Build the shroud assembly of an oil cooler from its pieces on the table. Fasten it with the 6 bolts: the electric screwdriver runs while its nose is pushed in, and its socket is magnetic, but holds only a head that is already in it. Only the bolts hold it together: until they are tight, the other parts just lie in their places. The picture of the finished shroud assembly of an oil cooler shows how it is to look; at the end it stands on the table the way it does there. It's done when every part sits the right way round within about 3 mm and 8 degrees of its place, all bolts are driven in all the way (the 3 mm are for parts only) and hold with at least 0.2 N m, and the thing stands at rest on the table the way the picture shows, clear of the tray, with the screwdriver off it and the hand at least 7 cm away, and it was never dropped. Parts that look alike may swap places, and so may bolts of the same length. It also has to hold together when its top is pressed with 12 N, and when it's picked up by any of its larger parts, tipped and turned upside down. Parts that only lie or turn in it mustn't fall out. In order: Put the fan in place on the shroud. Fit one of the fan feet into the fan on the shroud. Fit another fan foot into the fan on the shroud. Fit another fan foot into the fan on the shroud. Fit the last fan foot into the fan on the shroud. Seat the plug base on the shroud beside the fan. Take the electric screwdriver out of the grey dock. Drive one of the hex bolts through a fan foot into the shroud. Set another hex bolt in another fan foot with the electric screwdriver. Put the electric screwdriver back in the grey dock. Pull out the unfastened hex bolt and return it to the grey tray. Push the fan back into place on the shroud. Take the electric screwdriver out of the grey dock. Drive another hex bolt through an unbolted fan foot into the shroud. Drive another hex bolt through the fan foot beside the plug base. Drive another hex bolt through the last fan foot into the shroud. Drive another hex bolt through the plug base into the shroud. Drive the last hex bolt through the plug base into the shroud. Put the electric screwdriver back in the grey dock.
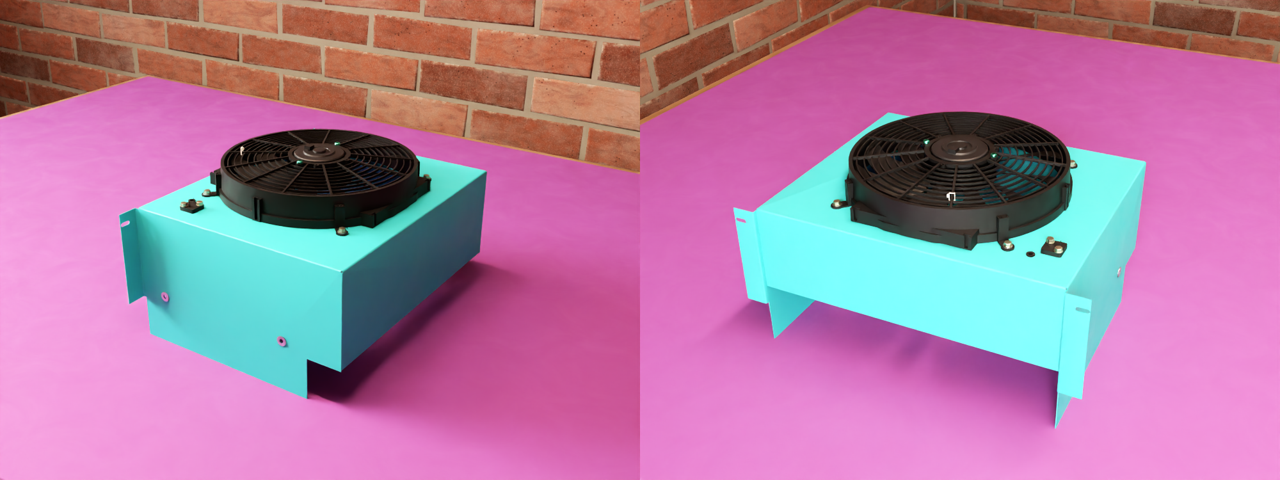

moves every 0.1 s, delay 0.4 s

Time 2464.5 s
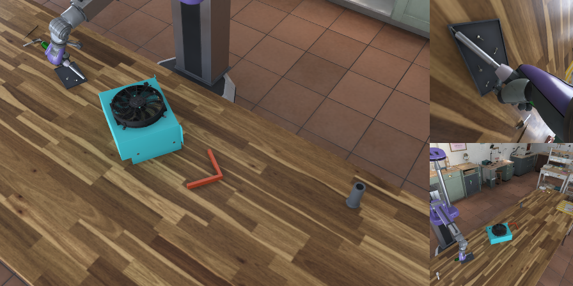C550 R333827642503574568441556441000t536564603i519532575m505529574r492526569l481529564e362767643

R503496501508505496500l502500493
R500498500501500500500
R498501499494496504500
R496503498489492506500
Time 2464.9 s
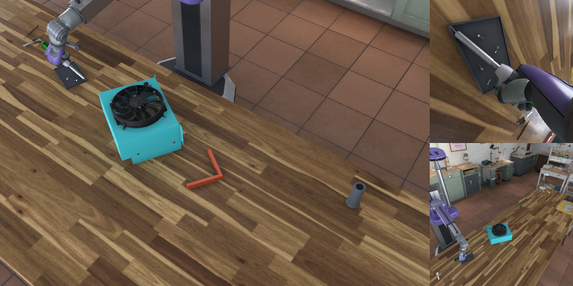C550 R334826643512566574441564451000t536564603i519532575m505529574r492526569l481529564e358768638

R496502497489492507500
R498500497491494506500
R501498499498499502500
R504496502506504497500
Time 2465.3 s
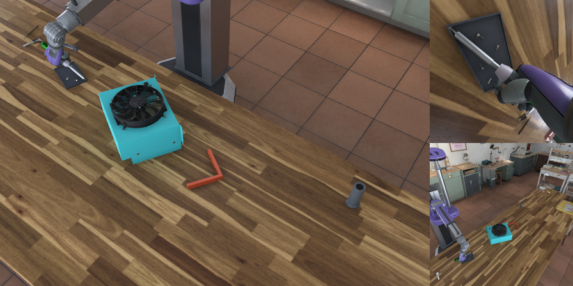C550 R334826642510567573441563450000t536564603i519532575m505529574r492526569l481528564e360768640

R506494502510507494500
R507493502511508494500
R504494501506504497500
R501497498498498502500
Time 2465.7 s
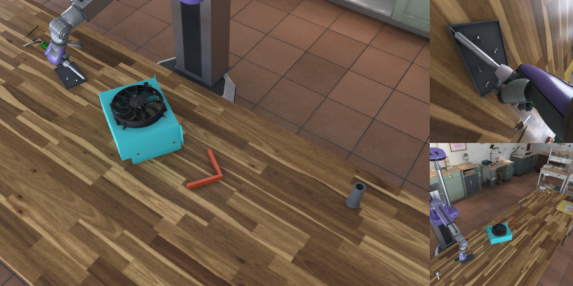C550 R333827641503573569441557443000t536564603i519532575m505529574r492526569l481528564e361767642

R500499498494495504500
hold
R501498500
hold
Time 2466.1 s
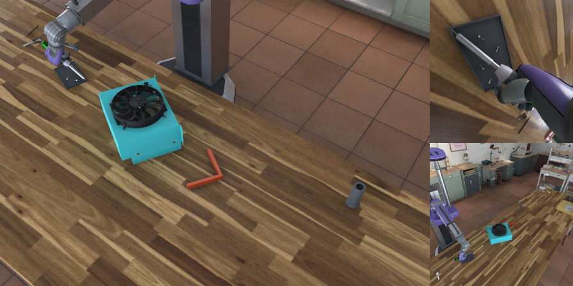C550 R335825642513565575441566453000t536564603i519532575m505529574r492526569l480528564e359767638

hold
Rl503500494
hold
hold
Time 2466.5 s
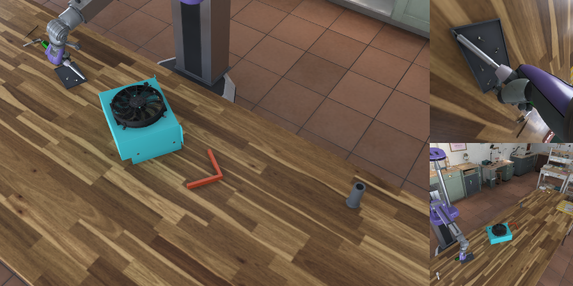C550 R335825642508569572441562448000t536564603i519532575m505529574r491526569l480528564e361766639

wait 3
Ri501499498
hold
hold
Ri500498497l502501493
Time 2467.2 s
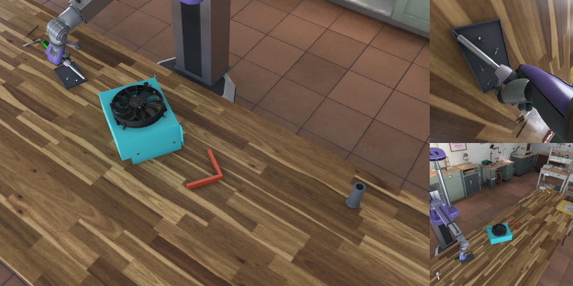C550 R335825642508569572441562448000t536564603i519532575m505529574r491526569l481528565e361766639

R500499500
hold
hold
hold
hold
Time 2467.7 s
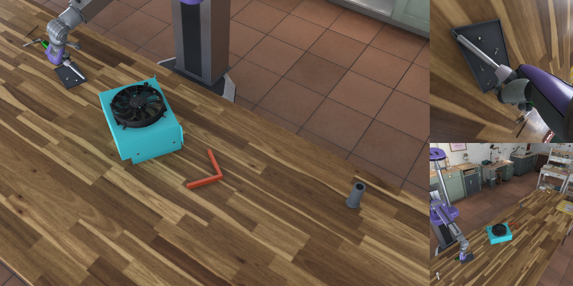C550 R335825641508569572441562448000t536564603i519532574m505529574r491526569l480528564e361766639

Ri501499496
hold
hold
hold
hold
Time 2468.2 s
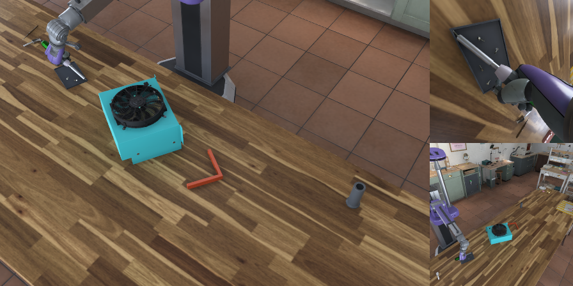C550 R335825641508568572441562448000t536564603i519532574m505529574r491526569l480528564e361766639

hold
Ri500498496
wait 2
Ri501499495
hold
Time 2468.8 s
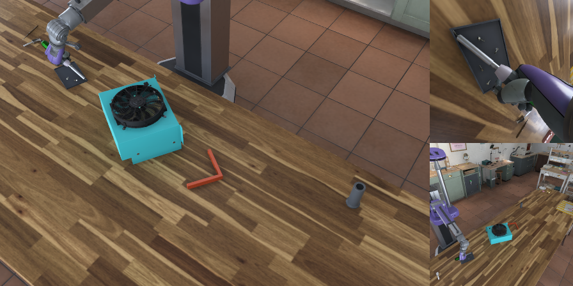C550 R335825641508568572441562448000t536564603i519531574m505529574r491526569l480528564e361766639

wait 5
R500499500497498501500
R499499498494496503500
R501498499496498502500i500498495
R503496501502502499500
R504496502506505496500
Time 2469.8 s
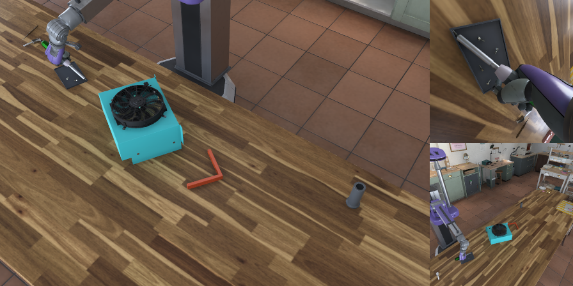C550 R334825641507569572441561447000t536564603i519532574m505529574r491526569l480528564e361766640

R504496502507505496500
R502497501503502498500
R500498499498498501500
R500499499496497502500
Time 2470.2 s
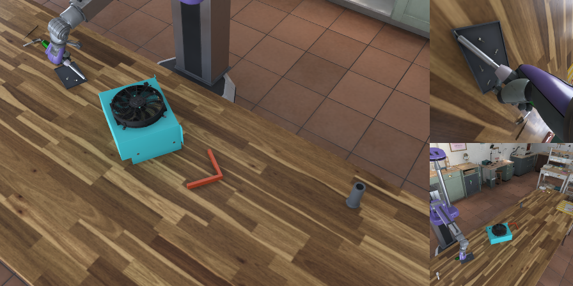C550 R335824641509568572441562448000t536564603i519531574m505529574r491526569l480528564e361766639

hold
hold
Ri501499494
hold
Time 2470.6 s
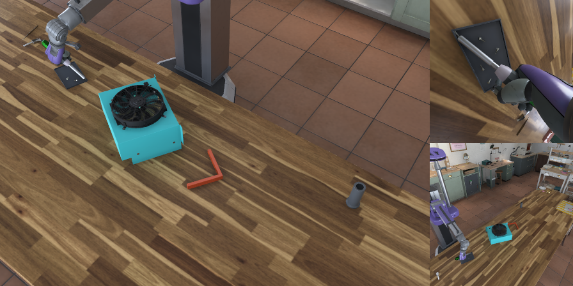C550 R335824641509568573441562449000t536564603i519531574m505529574r491526569l480528564e361766639

hold
hold
hold
hold
hold
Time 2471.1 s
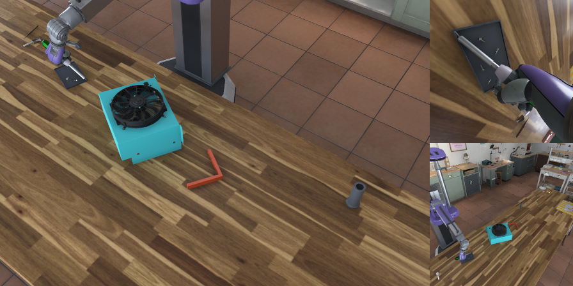C550 R335824641508568572441562448000t536564603i519531574m505529574r491526569l480528564e361766639

hold
hold
Ri500499494l502500493
hold
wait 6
